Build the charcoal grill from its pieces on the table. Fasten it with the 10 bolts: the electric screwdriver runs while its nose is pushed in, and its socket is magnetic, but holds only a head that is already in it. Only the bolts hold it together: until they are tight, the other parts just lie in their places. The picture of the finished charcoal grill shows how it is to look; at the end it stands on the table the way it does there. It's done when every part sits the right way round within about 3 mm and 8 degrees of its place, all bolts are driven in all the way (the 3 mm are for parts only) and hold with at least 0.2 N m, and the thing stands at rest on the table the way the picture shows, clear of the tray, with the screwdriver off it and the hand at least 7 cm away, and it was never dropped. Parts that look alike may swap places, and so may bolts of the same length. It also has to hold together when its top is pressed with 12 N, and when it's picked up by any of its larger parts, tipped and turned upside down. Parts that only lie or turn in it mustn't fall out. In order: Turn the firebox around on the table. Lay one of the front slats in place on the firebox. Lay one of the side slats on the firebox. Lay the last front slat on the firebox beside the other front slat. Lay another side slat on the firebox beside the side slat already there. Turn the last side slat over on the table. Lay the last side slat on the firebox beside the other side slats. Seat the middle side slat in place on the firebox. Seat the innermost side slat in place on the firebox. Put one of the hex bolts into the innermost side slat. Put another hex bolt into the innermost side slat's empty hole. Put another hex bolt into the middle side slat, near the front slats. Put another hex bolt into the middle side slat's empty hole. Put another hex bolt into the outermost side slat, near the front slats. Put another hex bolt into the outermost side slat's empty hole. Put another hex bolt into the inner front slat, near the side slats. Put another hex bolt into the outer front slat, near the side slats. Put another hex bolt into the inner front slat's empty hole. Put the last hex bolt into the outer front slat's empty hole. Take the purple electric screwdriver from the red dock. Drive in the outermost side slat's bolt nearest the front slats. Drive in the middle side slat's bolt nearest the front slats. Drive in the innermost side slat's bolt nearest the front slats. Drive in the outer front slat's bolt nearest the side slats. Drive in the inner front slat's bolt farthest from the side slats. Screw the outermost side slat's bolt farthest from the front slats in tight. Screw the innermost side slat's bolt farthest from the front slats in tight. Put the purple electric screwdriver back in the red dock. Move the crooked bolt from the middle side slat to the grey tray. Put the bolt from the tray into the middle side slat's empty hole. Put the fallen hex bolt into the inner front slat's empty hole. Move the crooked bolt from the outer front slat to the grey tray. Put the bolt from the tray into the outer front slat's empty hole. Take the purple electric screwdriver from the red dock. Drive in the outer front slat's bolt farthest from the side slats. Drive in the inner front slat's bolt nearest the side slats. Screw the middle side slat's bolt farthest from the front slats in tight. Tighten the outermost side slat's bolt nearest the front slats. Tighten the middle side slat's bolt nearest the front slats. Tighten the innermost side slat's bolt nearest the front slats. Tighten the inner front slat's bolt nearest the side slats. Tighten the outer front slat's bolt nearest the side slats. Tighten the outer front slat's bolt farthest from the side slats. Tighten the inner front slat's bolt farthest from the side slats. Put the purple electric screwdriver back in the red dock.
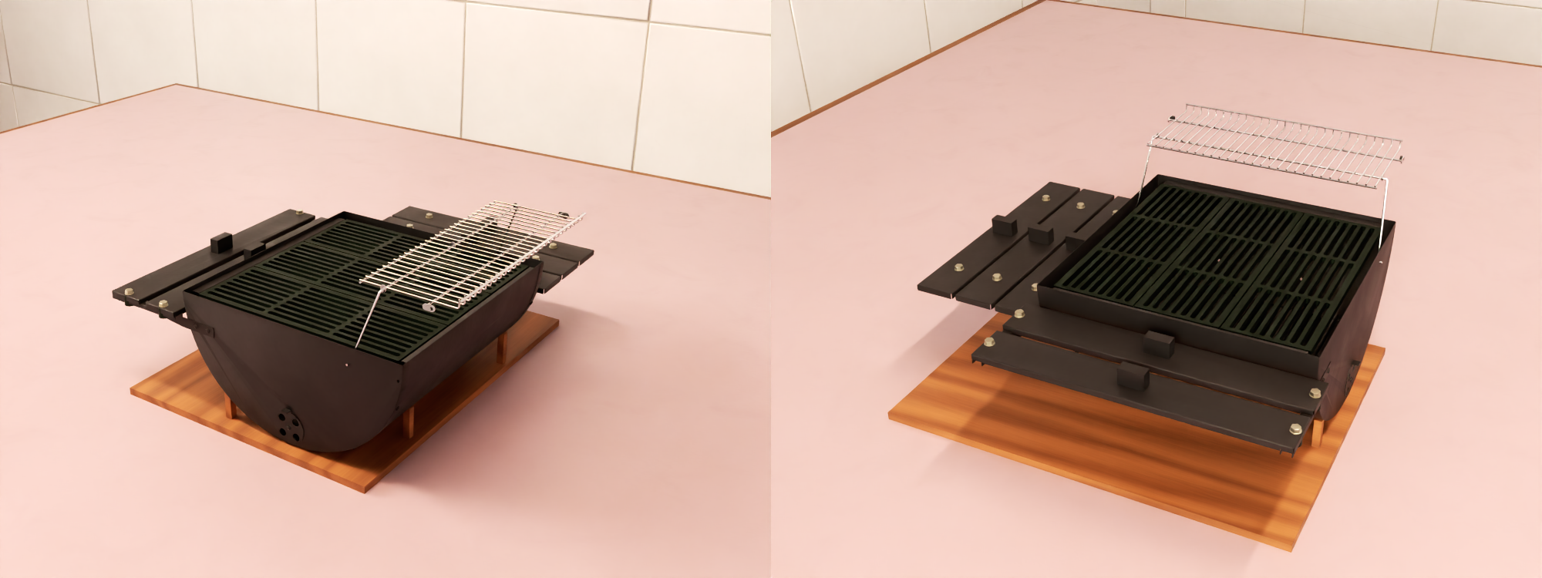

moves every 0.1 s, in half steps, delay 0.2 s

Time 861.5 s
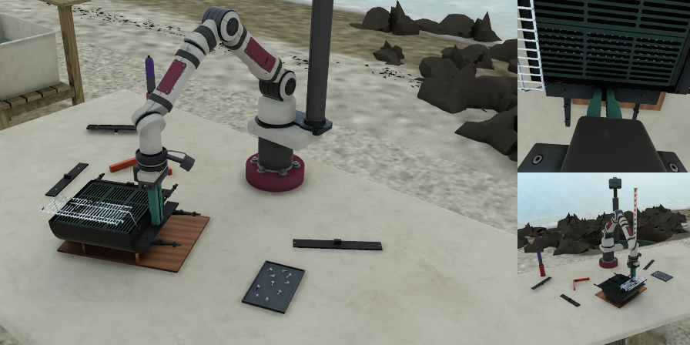C529 R445691530500600500525500597007

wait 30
R500502500500500500515
R500502500500500500510
hold
hold
hold
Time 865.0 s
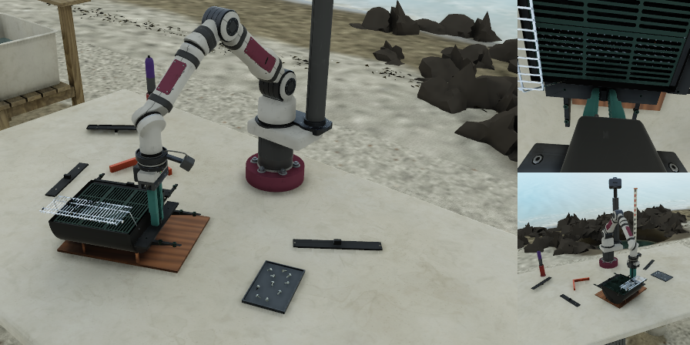C529 R445691530500600500525500597022

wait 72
R501492498
R503476500500498500500
R522466502500488500500
R556470505500472500500
R583480507500460500500
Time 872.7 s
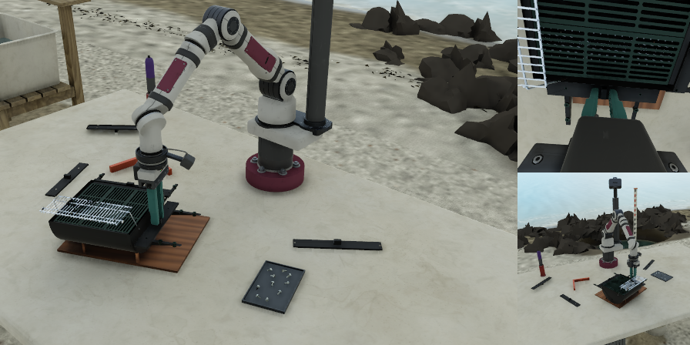C529 R445688530500600500523500597017

R599494507501452498500
R606504507501448498516
R609508507501448498500
R609508507501446498500
R609508507503446497500
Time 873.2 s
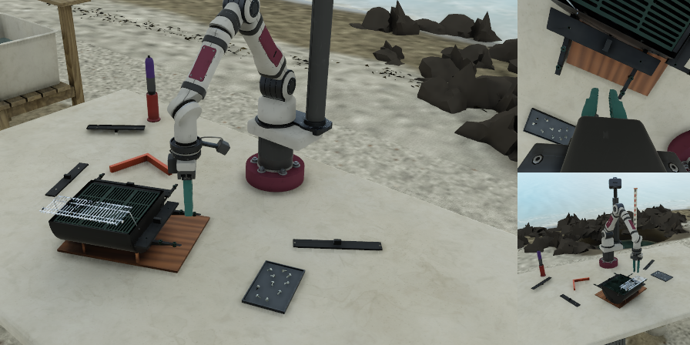C529 R469685532499600499483501599017

R609508507501448496500
R609508507500448497500
R609508510500448497500
R607508509501448496500
R607508506501448496500
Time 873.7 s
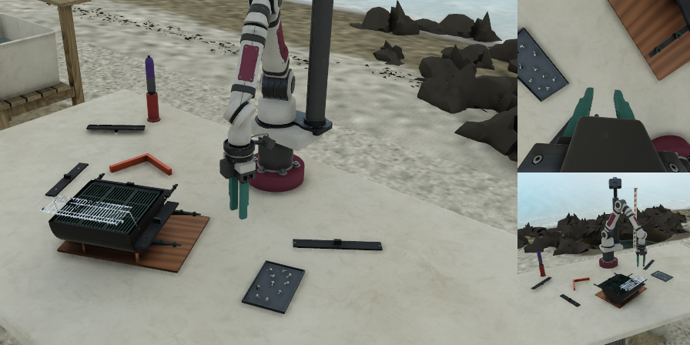C529 R498687534499600499439500579033

R609508507500446497500
R610506508500446497500
R610506508501448496500
R610510506501448496500
R609516507501448496500
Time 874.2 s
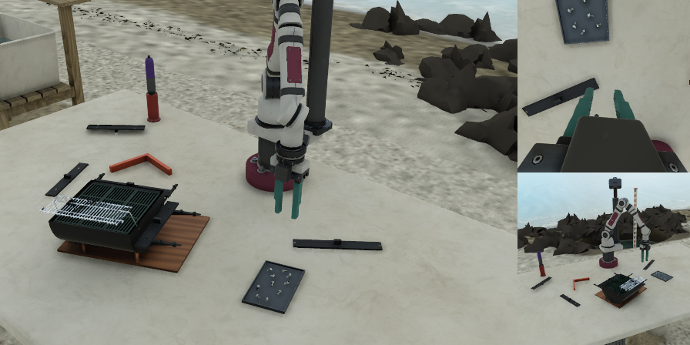C529 R523689536499600499411499546033

R596528507501454496500
R571544505500466497500
R544552503500478497500
R521546499
R508532499
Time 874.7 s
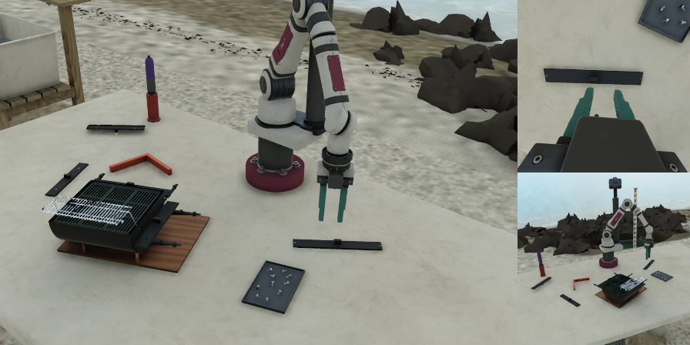C529 R548695538500600500400500507033

hold
R500504500
hold
hold
hold
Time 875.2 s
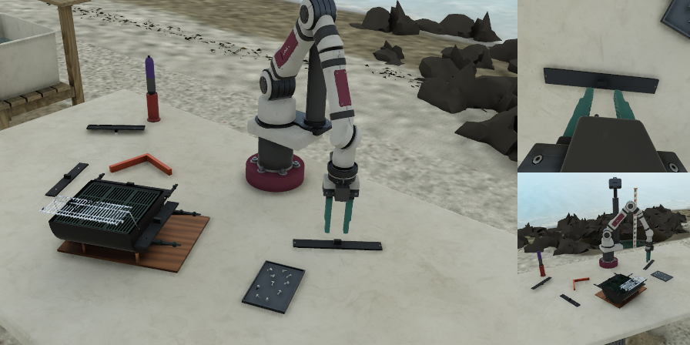C529 R551702539501600500400501502033

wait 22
R501504498
R504512493
R505520491
R505526491500502500500
R504526493
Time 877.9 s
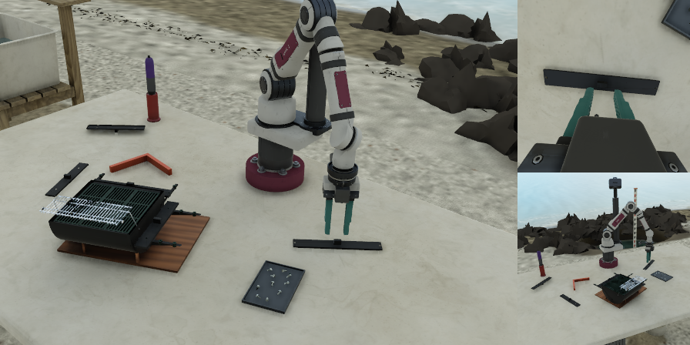C529 R551704538501600500400501502033

R501520496
R501512498
R500506500
hold
hold
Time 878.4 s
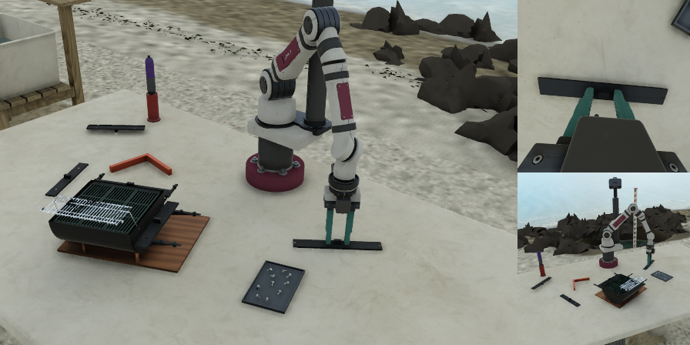C529 R552709536501600500400501503033

R500500500500500500467
hold
hold
hold
hold
hold
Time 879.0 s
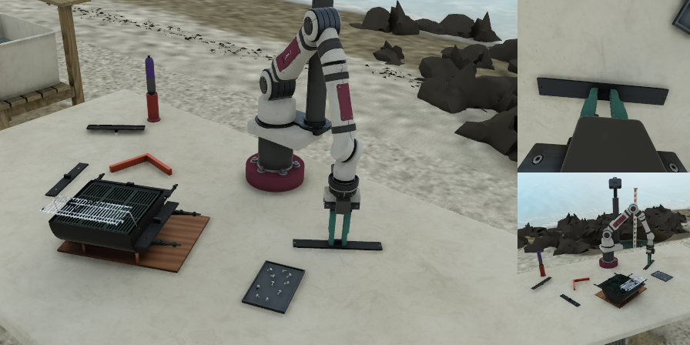C529 R552710536501600500400501503017

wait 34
R500496500
R501480498
R498462499
R487440494
R469424487
R444430477502502501500
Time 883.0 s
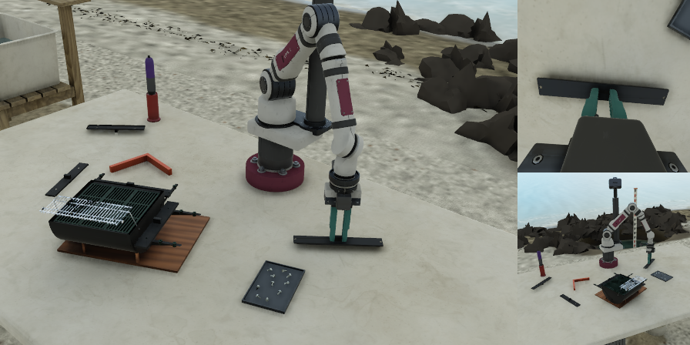C529 R551704536501600500400501503017

R422446469502504501500
R406462466500506503500
R399472471
R396478478500504503500
R393480484500504503500
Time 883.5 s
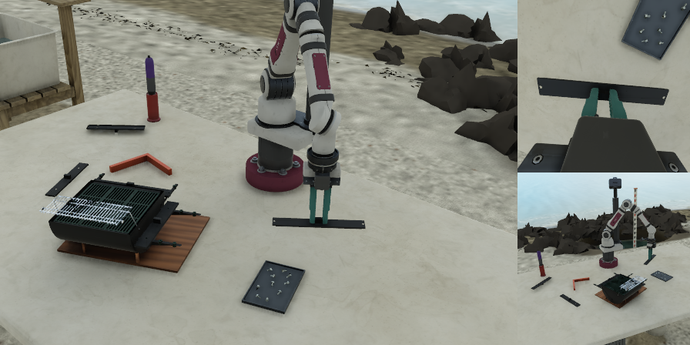C529 R533689529502600500400502506017

R391478490500504503500
R390478494500504503500
R392478501500506503500
R391480509
R392480517500504503500
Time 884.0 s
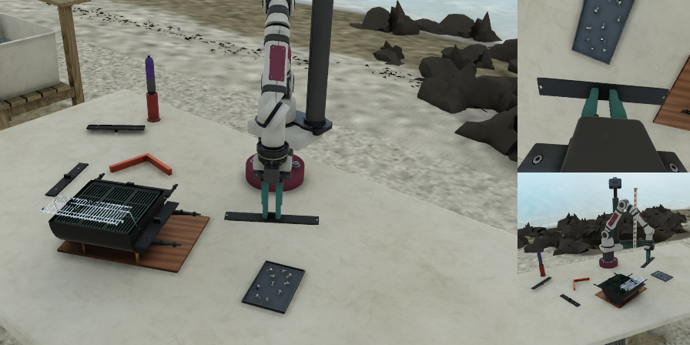C529 R508683526502600500400502509017

R394480524502506504500
R395480530
R395480535500504503500
R399482541500506503500
R402482546
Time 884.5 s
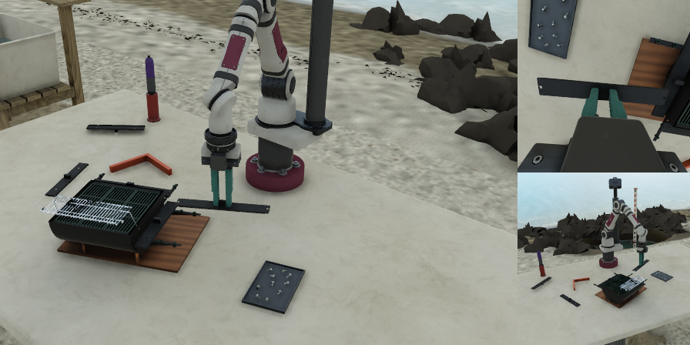C529 R480678530502600500401502513017

R405480551503504503500
R407480558502506501500
R411480564502506501500
R415480567502504501500
R419478573503504503500
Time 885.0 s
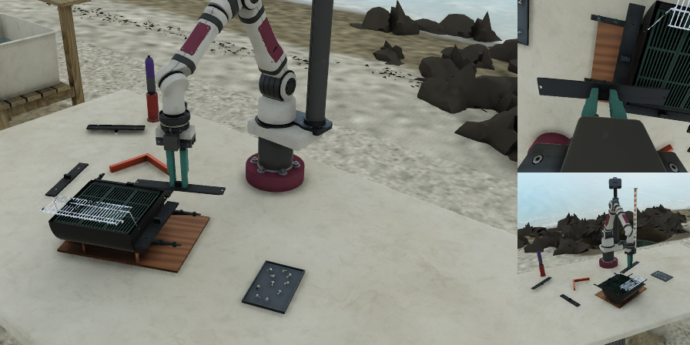C529 R453672544502600499402502518017

R425480578503504503500
R431492583502504501500
R437506585502506501500
R447530573
R460552555502504501500
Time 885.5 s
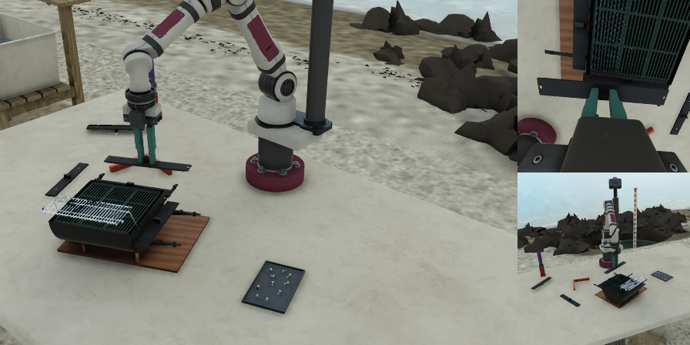C529 R434668562502600499402502521017

R478566533
R489568517
R495558506
R499540502
R500520500
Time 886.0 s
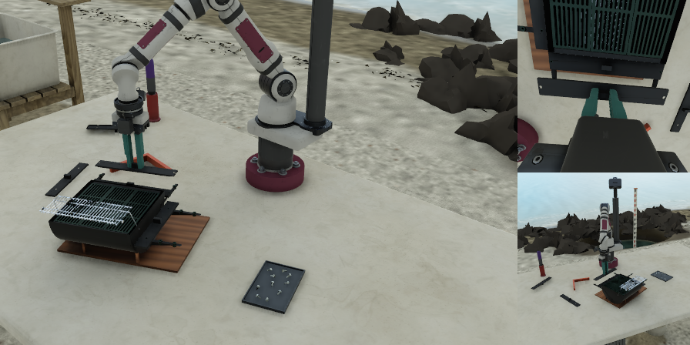C529 R425682574502600500403502524017

hold
hold
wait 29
R500502500
R500506500
R500508500
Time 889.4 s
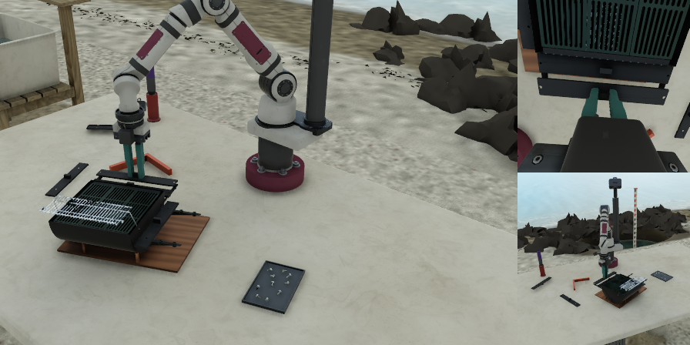C529 R425686574501600500403501524017

R500508500
R500506500
R501506498
hold
hold
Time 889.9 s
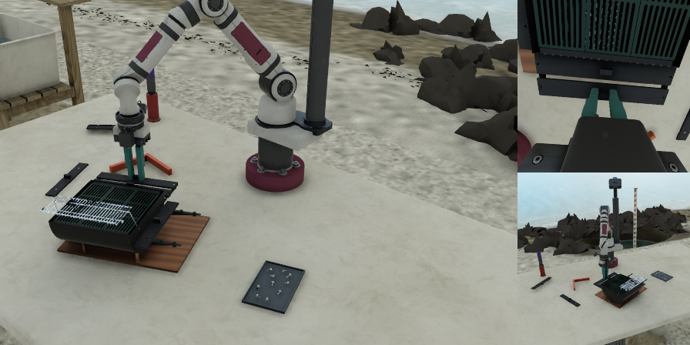C529 R425688574501600500403501524017

R500500500
R497500500
R499500502
hold
R500502500
hold
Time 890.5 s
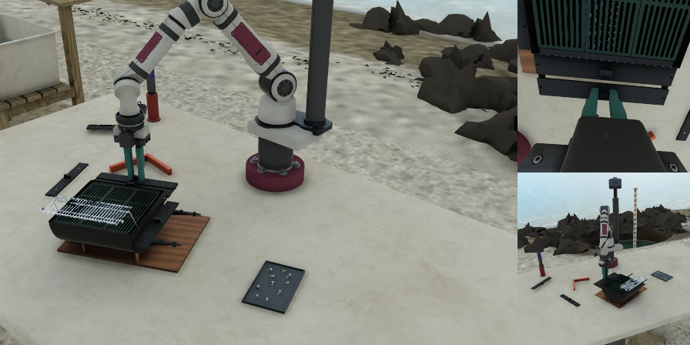C529 R425688574501600500403501524017

hold
R500500500
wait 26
R500500500500500500515
R500500500500500500510
hold
hold
hold
hold
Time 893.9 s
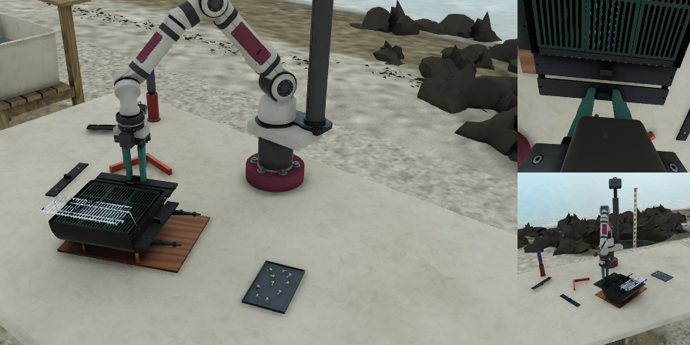C529 R425688574501600500403501524027

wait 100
R500496500
R499482502500502500500
R488470508500508500500
R464468522499526502500
R440474538500544503500
R425486550502558504500
R416494555501562506495
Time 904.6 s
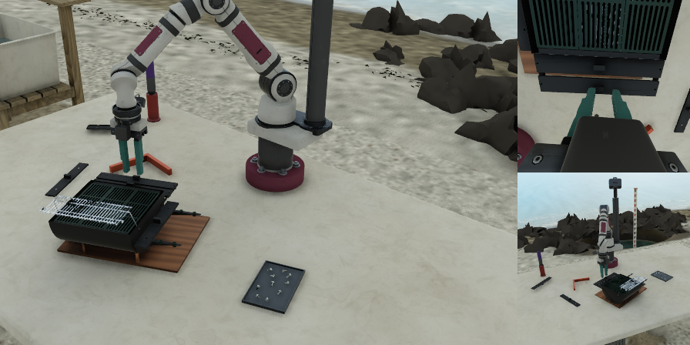C529 R422683576501600499405501532027

R414500556501564506500
R413504558501566506500
R413504558499568507500
R413502558498568509500
R413502558498566509500
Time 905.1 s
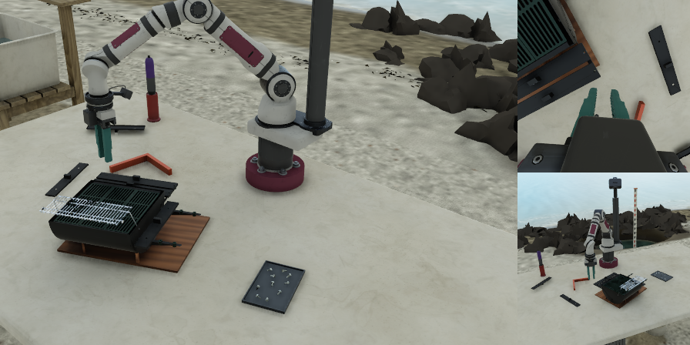C529 R398682591497600500442499582022

R413506558498566509500
R413518555496566507500
R418530552496562507500
R434548542499550507500
R454560530499536507500
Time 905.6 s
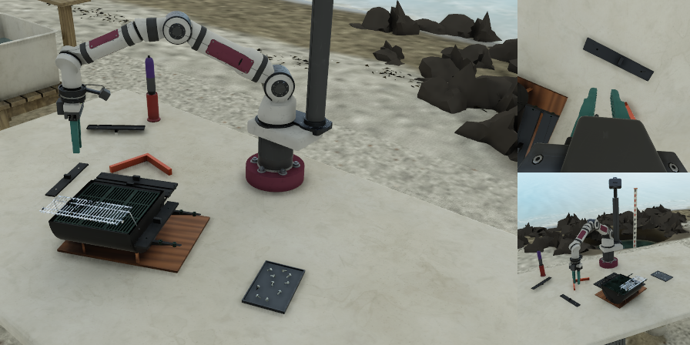C529 R377683604493600500493499600022

R472566515499520504500
R484562507500508503500
R493550502500502503500
R497532500
R498516499
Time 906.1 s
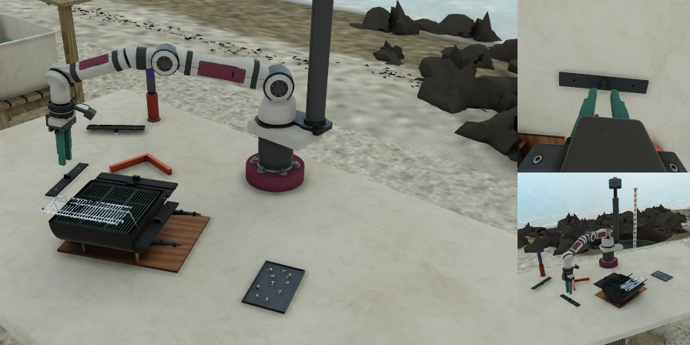C529 R367699611491600502522500597022

R498506499
hold
hold
hold
hold
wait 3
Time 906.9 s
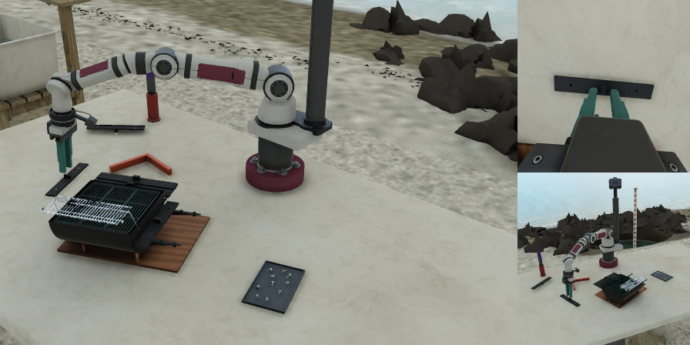C529 R366702611490599501522501598022

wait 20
R500502500
R502510501
R502520501
R500524500
R500524500
R500522500
R500516500
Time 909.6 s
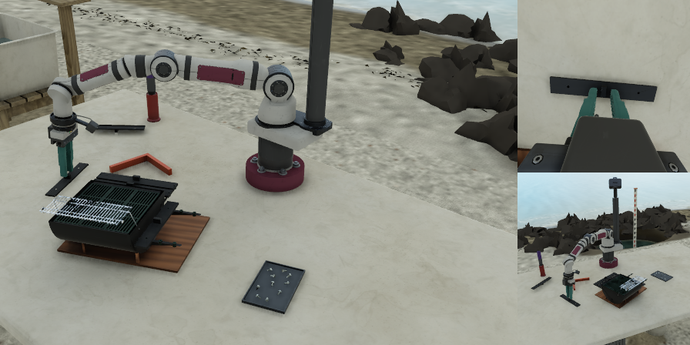C529 R367707611490599502522501598022

hold
hold
R500500500500500500478
hold
hold
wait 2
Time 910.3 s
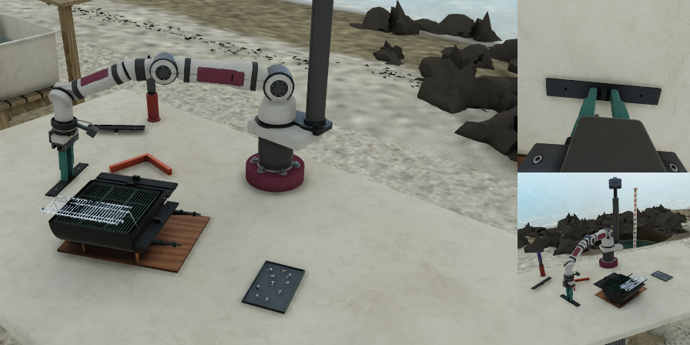C529 R367709611490599501522501598015

hold
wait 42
R500498500
R500484500
R500466500
R504442498
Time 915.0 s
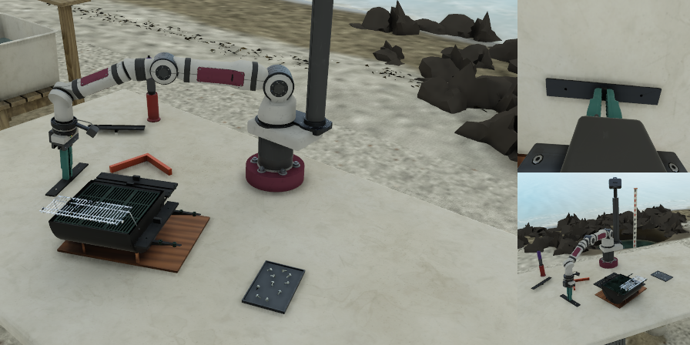C529 R367708611490599501522501598007

R508422494
R521412481
R536414470
R548428454
R560442441
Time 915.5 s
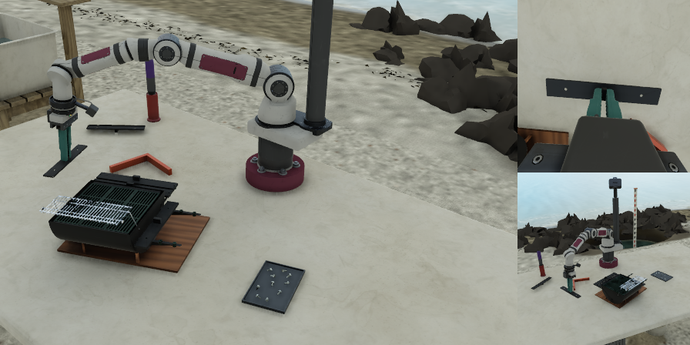C529 R370688608489599502522501598007

R569456433498502496500
R574468429
R574476429
R573476428
R572476429
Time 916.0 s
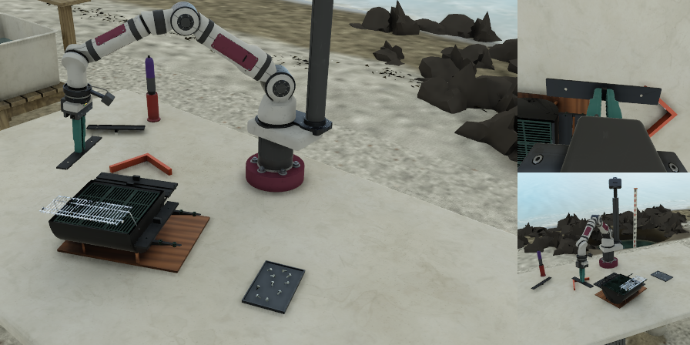C529 R388677591489599501523501597007

R573476428
R573478428
R573478428
R573478428
R573478428500502497500
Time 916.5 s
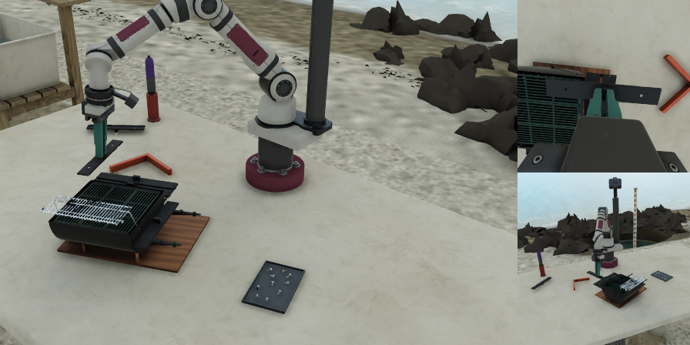C529 R407671572489599501523501597007

R573478428
R576478428
R574476426
R573476428
R573480428
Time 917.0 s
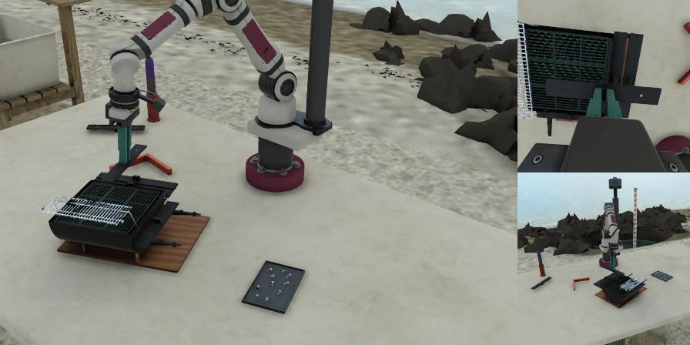C529 R426665553490599502524501597007

R573484425
R574498424498500499500
R570516428
R560536441
R546552455
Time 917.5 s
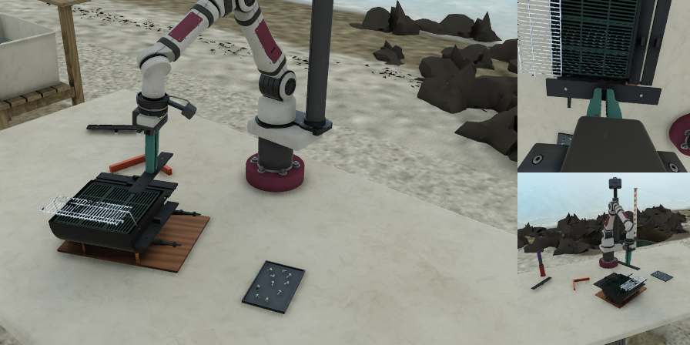C529 R445663535490599502524500597007

R530566470
R517572483
R508574491
R504570495499500502500
R501556498
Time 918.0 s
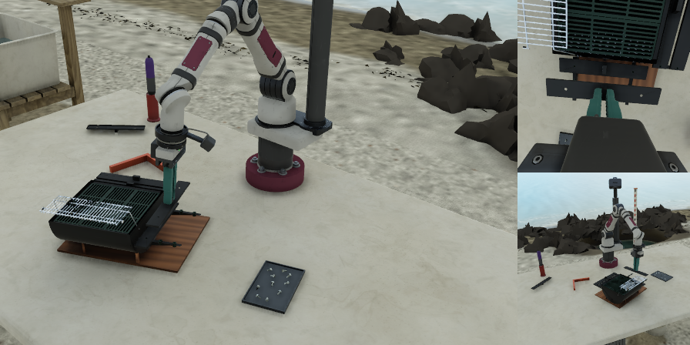C529 R453678528490600502524500597007

R500540500
R500520500
hold
hold
R500500500
